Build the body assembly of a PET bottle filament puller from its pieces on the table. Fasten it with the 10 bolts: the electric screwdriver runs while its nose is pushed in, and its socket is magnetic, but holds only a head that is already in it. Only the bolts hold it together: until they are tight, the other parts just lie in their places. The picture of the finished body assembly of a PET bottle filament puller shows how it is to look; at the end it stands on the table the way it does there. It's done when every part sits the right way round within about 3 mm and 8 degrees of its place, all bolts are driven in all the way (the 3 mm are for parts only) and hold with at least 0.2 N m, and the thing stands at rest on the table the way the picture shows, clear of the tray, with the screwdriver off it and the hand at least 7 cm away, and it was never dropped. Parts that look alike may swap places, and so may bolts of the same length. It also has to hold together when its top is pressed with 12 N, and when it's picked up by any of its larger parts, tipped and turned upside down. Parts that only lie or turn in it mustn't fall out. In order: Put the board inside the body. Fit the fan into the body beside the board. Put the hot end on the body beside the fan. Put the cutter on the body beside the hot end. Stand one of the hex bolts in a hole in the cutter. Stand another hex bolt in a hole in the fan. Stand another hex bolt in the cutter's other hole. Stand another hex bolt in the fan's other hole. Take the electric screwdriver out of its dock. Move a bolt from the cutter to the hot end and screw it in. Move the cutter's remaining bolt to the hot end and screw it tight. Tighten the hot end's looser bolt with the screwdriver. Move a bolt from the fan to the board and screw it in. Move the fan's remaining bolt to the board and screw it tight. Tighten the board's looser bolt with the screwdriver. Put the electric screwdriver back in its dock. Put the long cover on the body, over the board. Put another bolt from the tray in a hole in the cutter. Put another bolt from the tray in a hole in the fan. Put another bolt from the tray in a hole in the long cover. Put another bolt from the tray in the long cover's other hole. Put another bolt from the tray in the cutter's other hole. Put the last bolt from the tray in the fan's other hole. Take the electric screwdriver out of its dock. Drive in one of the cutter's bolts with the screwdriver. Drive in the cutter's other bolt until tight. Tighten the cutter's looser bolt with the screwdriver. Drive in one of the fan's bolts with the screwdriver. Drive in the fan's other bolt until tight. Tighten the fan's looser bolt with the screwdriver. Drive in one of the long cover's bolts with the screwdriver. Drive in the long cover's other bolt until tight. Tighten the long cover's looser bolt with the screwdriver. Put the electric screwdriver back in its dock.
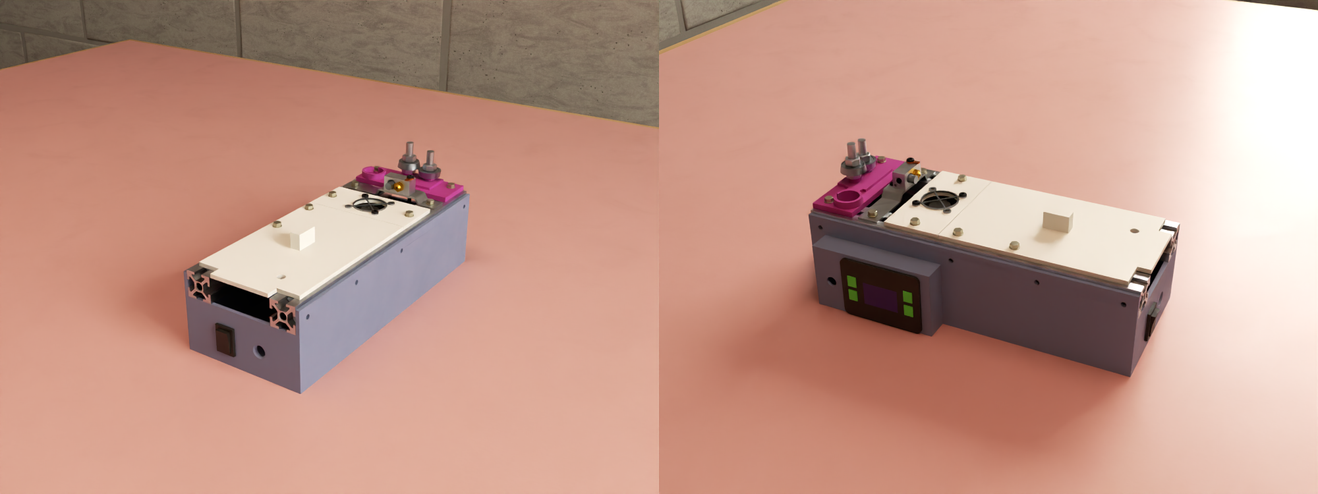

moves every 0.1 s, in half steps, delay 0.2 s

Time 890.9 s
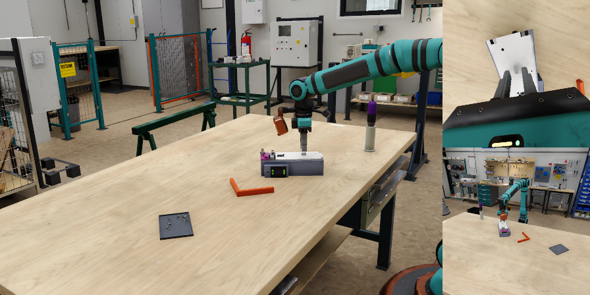C517 R571625640501600499493499400024

hold
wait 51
R498490494502502500500
R487478487504506498500
R468470470508510495500
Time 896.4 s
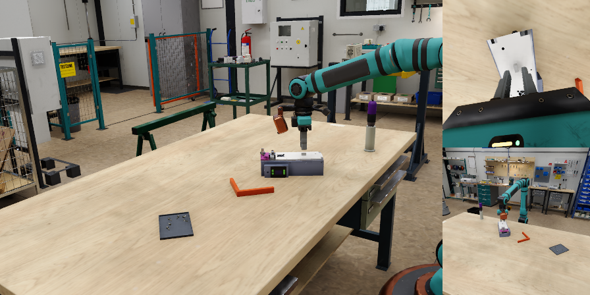C517 R571624640501600499493499400024

R441472449511516493500
R422484430517522492503
R413498416521526493500
R408506412523526494495
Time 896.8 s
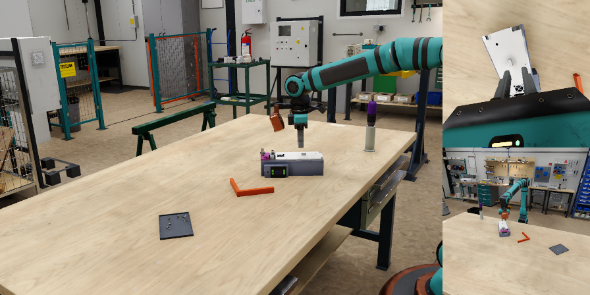C517 R566621636504600502488503401024

R406512411524526497500
R404514413525524500500
R405516415526524503500
R406512415527524506500
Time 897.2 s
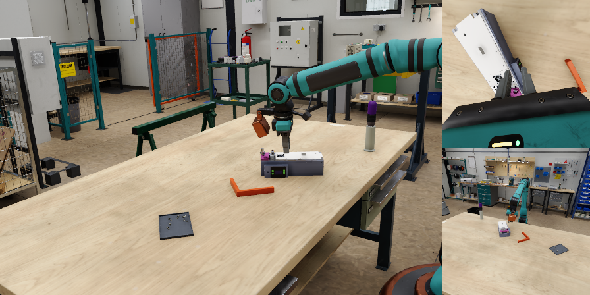C517 R550621621510599514473516405022

R407510418526524507500
R406510418526522510497
R405512419526520512500
R405512417525520516500
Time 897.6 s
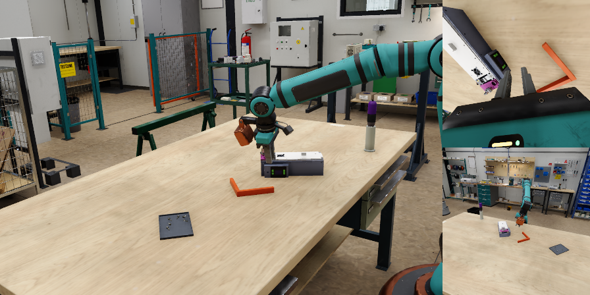C517 R534624607512595528459530414022

R402510414525518518500
R402508414523518521500
R402506413524516522500
R403506414523516525497
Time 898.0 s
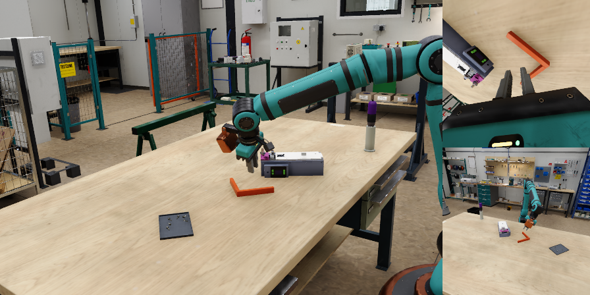C517 R517627592509591541446539425019

R402506416522514528500
R401508418521514530506
R401510419518512533500
R401510418517510536500
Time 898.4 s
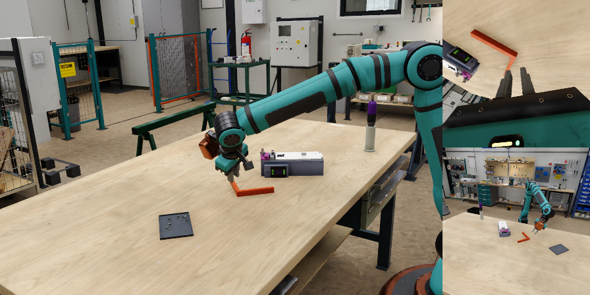C517 R499628577502585553433540437019

R403510417514510537500
R402508414513508537500
R399508413510506538500
R398510415508504540500
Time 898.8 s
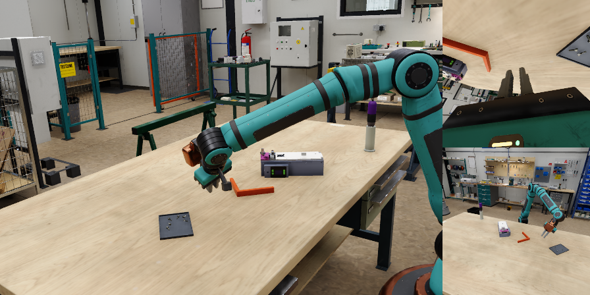C517 R482630563490578562422532447015

R401514420506504541503
R408524427505504540500
R420532433504502534500
R440540447502500526494
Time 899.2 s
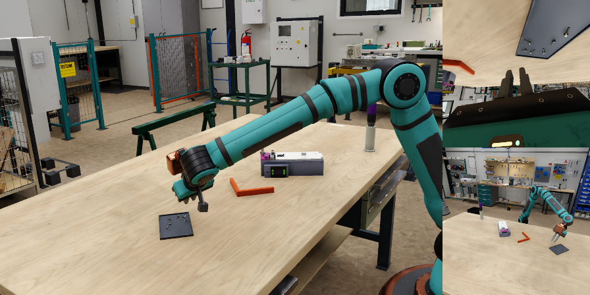C517 R464633548476570567414516452015

R465544468501498516500
R487540486
R499524497
R503506499499500502500
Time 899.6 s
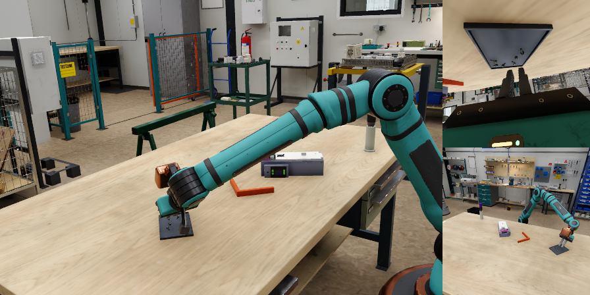C517 R452640538466564569412503453012

hold
hold
hold
hold
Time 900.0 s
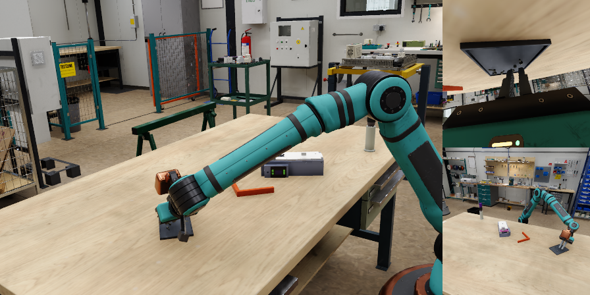C517 R452643538465564568412501453012

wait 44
R502498501
R500504504500502500500
R499512506500506500500
R499518506
R500516504
R503508504
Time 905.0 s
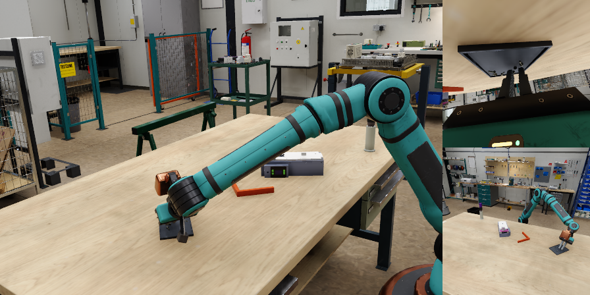C517 R452644538466564569411502455012

hold
R502508501498500499488
hold
hold
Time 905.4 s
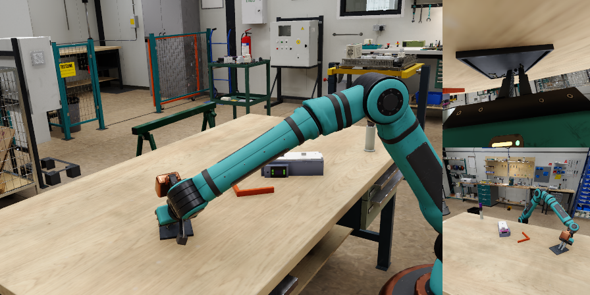C517 R452645539466563570410501456012

hold
hold
hold
hold
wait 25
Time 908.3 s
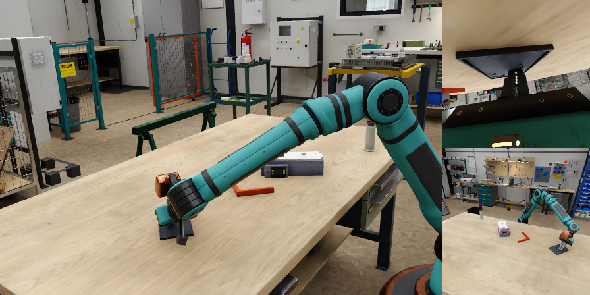C517 R452645539467563570410501456006

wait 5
R502502501
R505486504499500497500
R512466512500498491500
R533448538504494478500
R556442563507490463500
R575454587508486448500
R583464599507484440500
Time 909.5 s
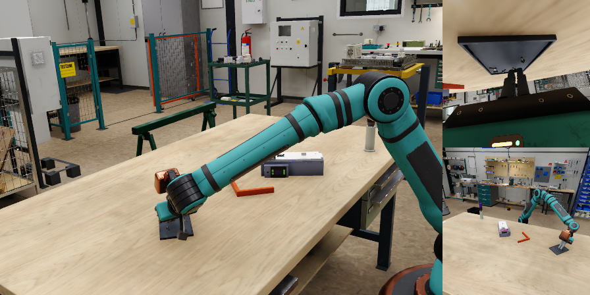C517 R453641541469565570411506455006

R589470606503482435500
R589472610501480434500
R589474610497478434500
R589476607492476435500
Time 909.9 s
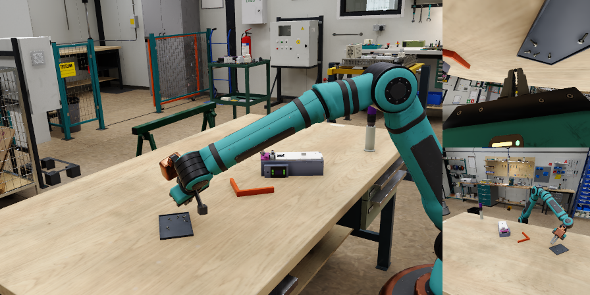C517 R466635556484570570423536447006

R589476604487474437500
R590476602484474439500
R590476602480472440500
R590480602476470442500
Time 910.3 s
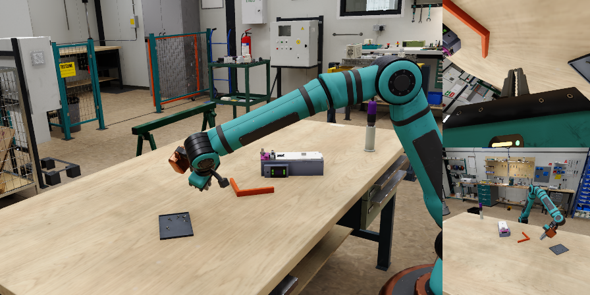C517 R481631575502575566451558435006

R589478602471468445500
R589476602469466447500
R589476601464466450500
R588478600462464453500
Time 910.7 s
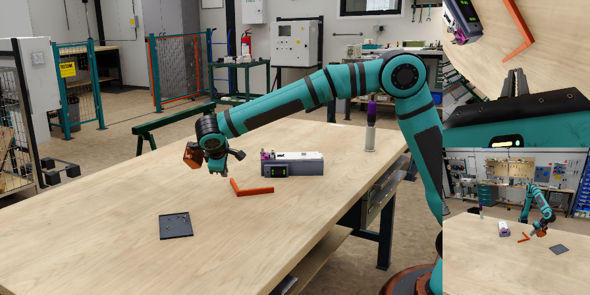C517 R497628593517580557485559421006

R587480600459464457500
R585480601458462461500
R584482601456460465500
R580488598455460469500
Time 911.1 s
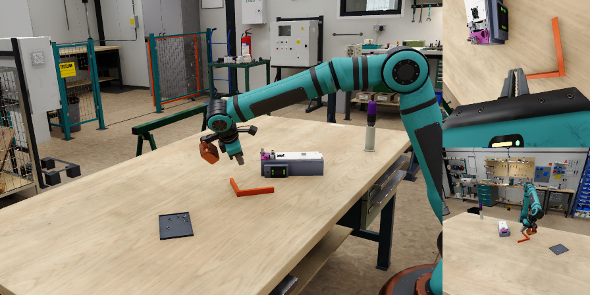C517 R511624610529585544519540410006

R571498585458464474500
R557512569465470480500
R537528541479480489500
R520536521490490494500
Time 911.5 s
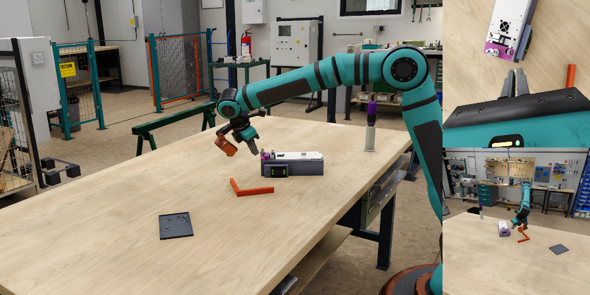C517 R525622627537588529545510411006

R509526505
hold
hold
hold
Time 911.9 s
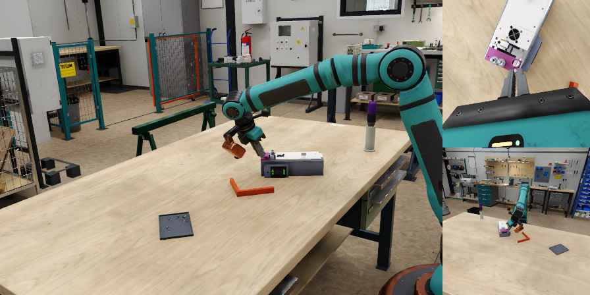C517 R530628633539589524553499415006

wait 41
R501502503
R501504506
R503506507
R504504505
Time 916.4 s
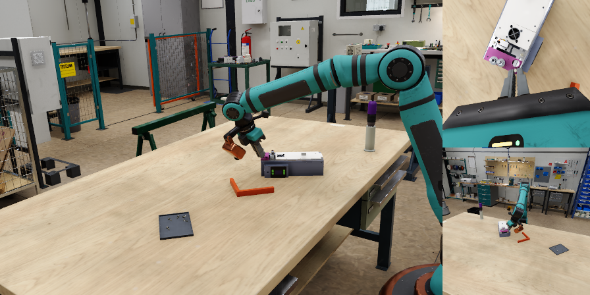C517 R530628633539589524553499415006

R504504500
R503504499
hold
R501502498
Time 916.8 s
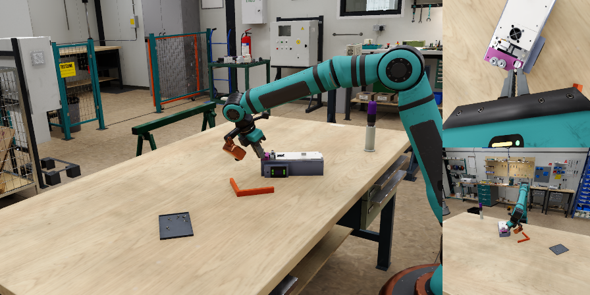C517 R530629634539589524553499415006

R501500498
hold
hold
hold
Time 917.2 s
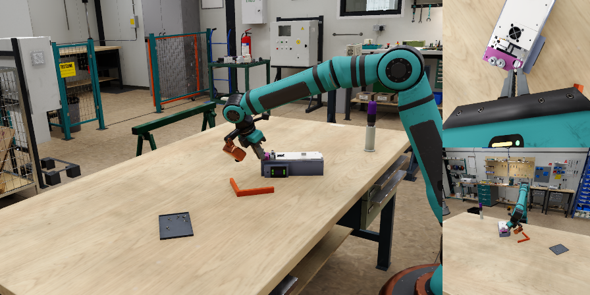C517 R530630634539589524553499415006

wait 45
R503498499500500500514
R503498499500500500504
hold
hold
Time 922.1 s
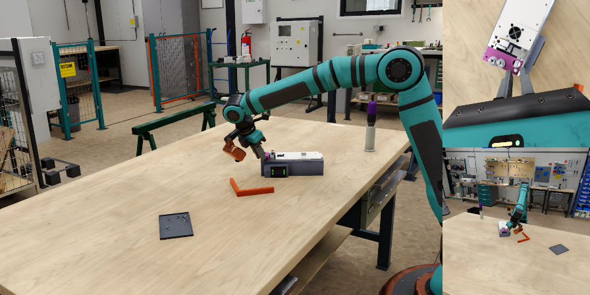C517 R530631634539589524553499415020

R501490498
R500472496
R491458485494496501500
R472458461484490499500
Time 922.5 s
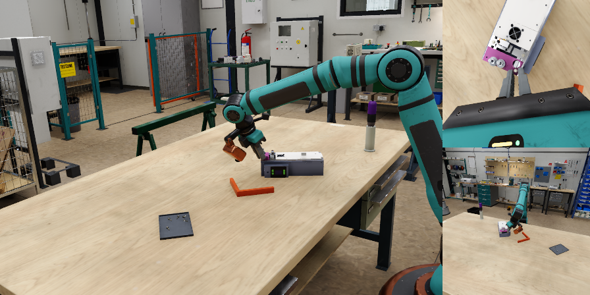C517 R530630634539589524553499415010

R450472433472482499500
R431488409462476499500
R420498395456472500500
R414504388450470502500
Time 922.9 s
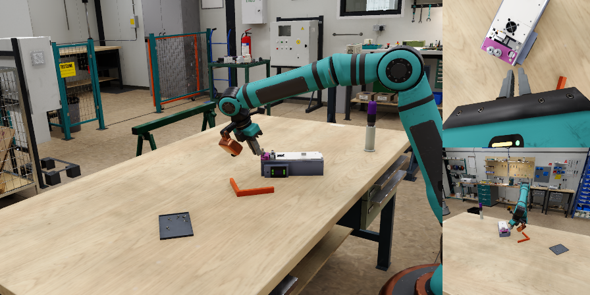C517 R525624627538591517559490420010

R412510388449468504504
R413514386451466505500
R415516386452464506500
R415514383449464507497
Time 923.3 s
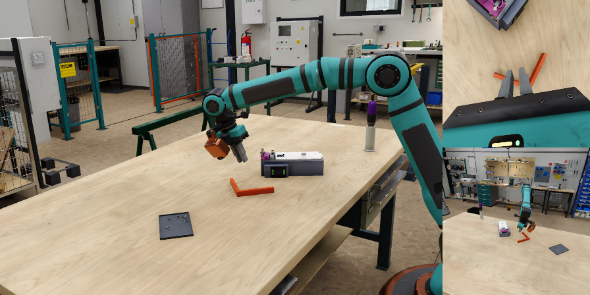C517 R510625608535594498573471438014

R413514385448464509500
R414512383449464511500
R415512385449464512500
R414512384450464514500
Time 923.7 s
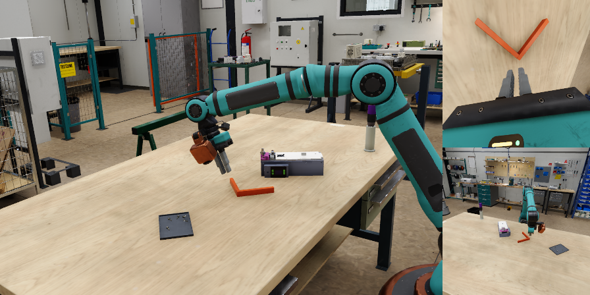C517 R495627588534592479585461466011

R416512387448464515500
R414512386448464517500
R414510390447464518500
R413510389448462519500
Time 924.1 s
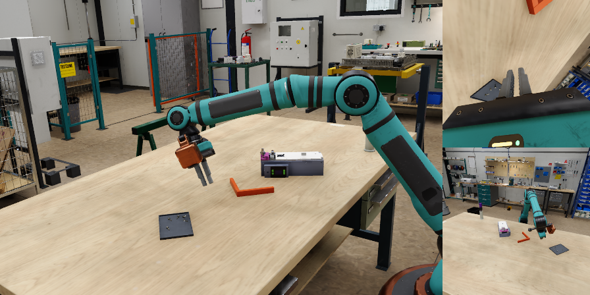C517 R480630569533585460593463498011

R414510389450464521500
R416512390449464521500
R422514395451468520500
R431524408454470518500
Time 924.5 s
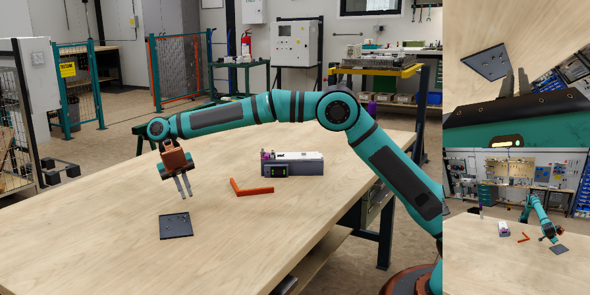C517 R464631549535575444593478528011

R448534425464476516500
R468542454475486511500
R487540478
R498526495
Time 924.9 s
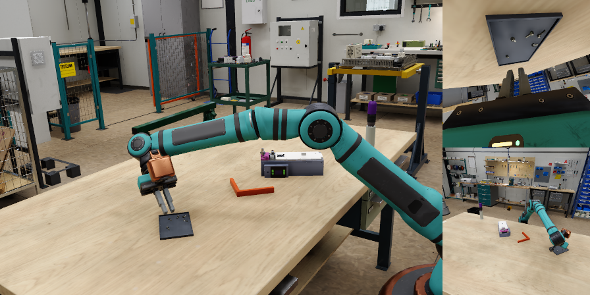C517 R453636534538564433588497547011

hold
hold
hold
hold
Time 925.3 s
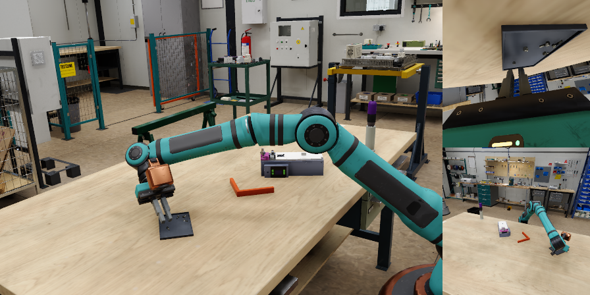C517 R452641533538562431588499548011

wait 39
R503498499500498500500
R505508496500490500500
R507520492499482502500
R507526492499482502500
R507522497
R504512500
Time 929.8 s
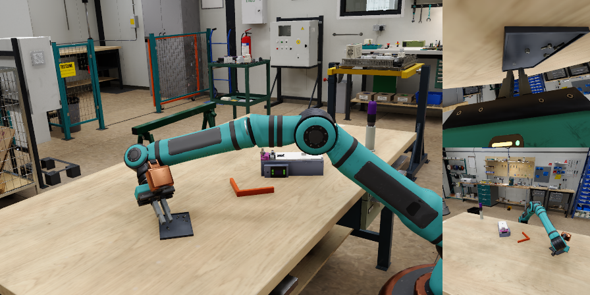C517 R452643532541562433585500552011

hold
R503504499500500500489
hold
hold
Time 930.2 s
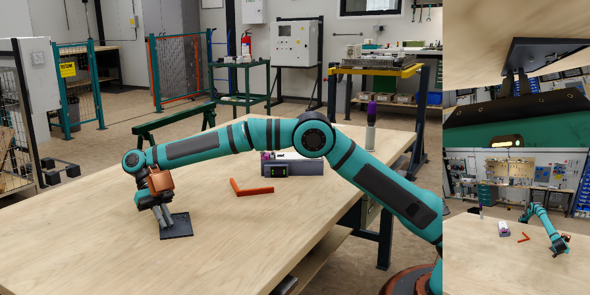C517 R452645532544562435583500556011

hold
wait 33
R503494502
R506474506504502501500
R518456520509506501500
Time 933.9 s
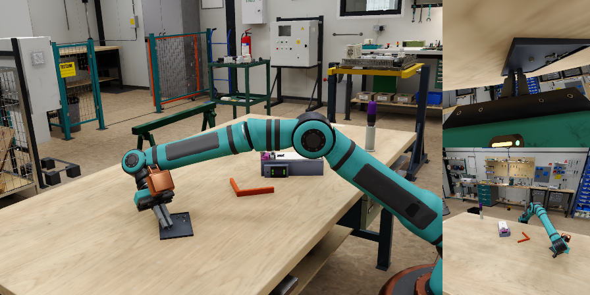C517 R452645532544562435583500556006

R541444542521512502500
R567450566529518503500
R583460583537520505500
R593470591541522505500
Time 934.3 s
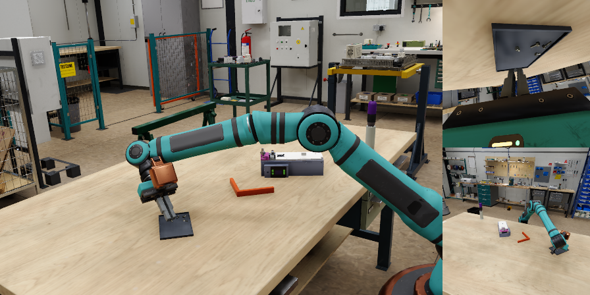C517 R456639536541566437585496552006

R596476597543522505500
R600478600545522504500
R601478599543522506500
R599480599545520507500
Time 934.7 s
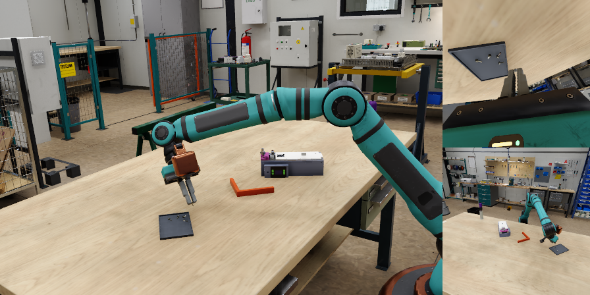C517 R472635551532580450592488538006

R597482600544520507500
R595484603544518507500
R596482604544518507500
R599478604543516509500
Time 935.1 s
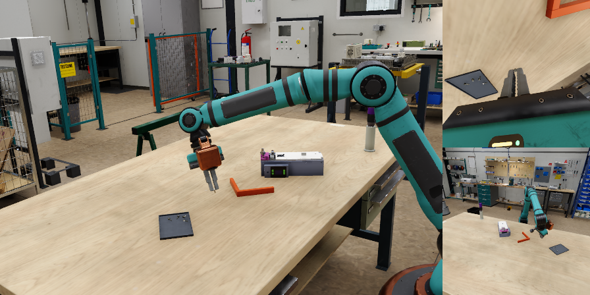C517 R488632568523592468596483522006

R601478602541514509500
R600478601541514507500
R597480604541512508500
R595478604542512509500
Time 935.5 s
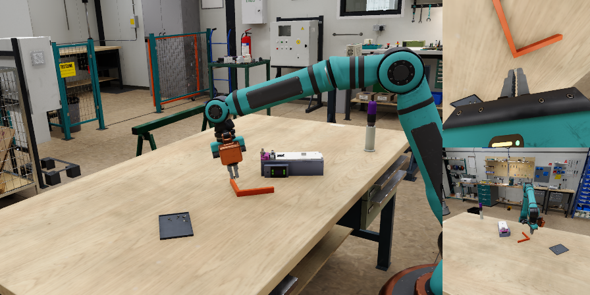C517 R505629586517598490598484508006

R595476603540510509500
R597474603540508508500
R598474602538506509500
R598476603538506509500
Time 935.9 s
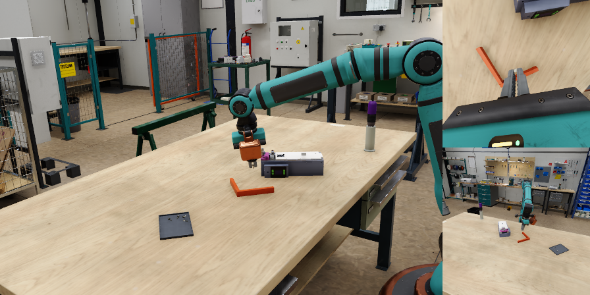C517 R522626604512599512599489498006

R597478601537504510500
R592484594535502508500
R582498580531500508500
R563514559524500504500
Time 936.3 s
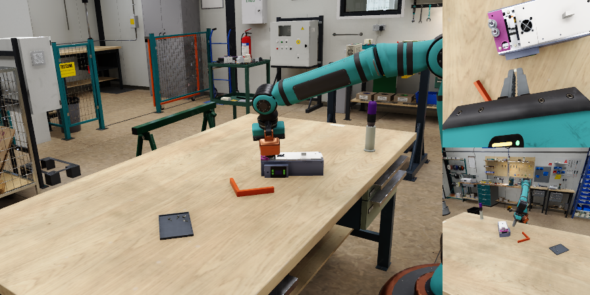C517 R539623622507594533600495492006

R537530533514500503500
R515532515
R504522504
R502508500
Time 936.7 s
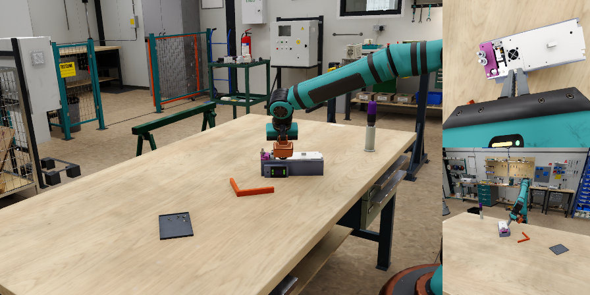C517 R549626631505589544600499492006

hold
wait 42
R498504500
R496508500
R496508500
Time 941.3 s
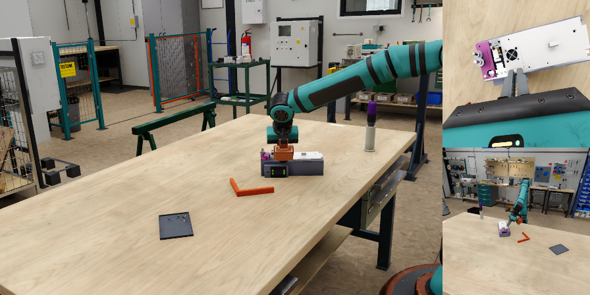C517 R549628632505589545600499492006

R500506500
hold
R502504500
R500504500
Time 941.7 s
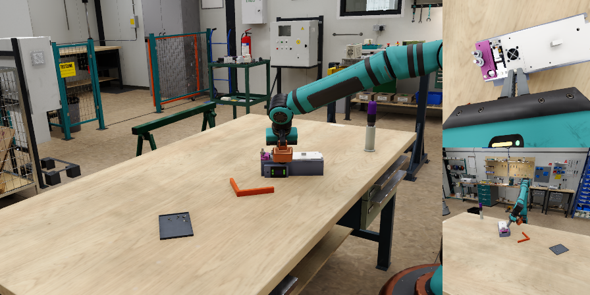C517 R548630632505589545600499492006

R500504500
hold
hold
R502498500
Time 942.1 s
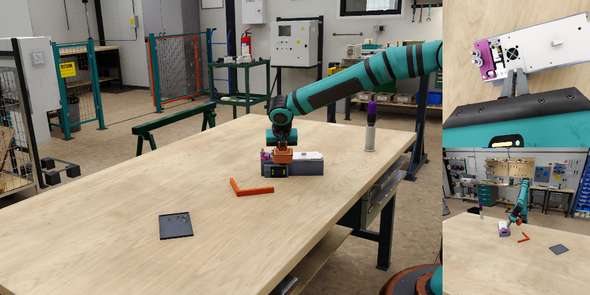C517 R548631632505589545600499492006

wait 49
R502498498500500500515
R502498498500500500504
hold
hold
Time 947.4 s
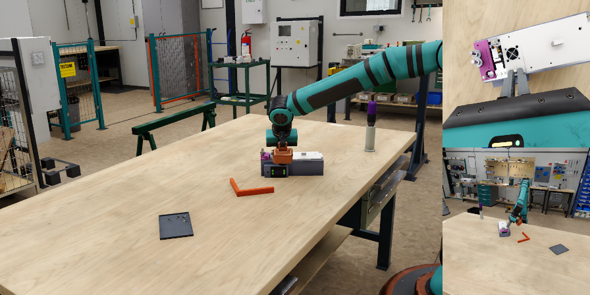C517 R548631632505589545600499492019

R502488500
R500466500
R500448500
R500442500
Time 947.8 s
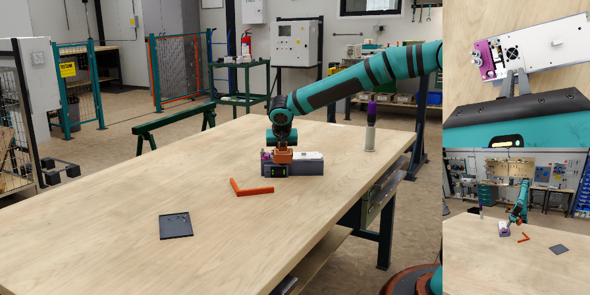C517 R548630632505589545600499492010

R500452500
hold
hold
hold
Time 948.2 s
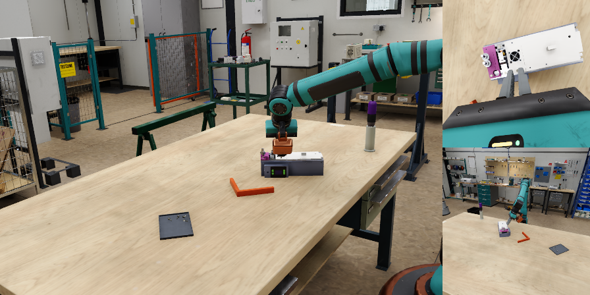C517 R548622632505589544600499492010

R502496498
hold
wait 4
B500501500
B501505500
